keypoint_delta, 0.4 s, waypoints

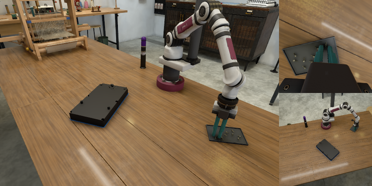R 324 519 540, -4 100 -7, -88 0 47, 11. Camera 538, 1 52 86, 100 -1 0

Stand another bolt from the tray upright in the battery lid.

R499504501499500499499500499
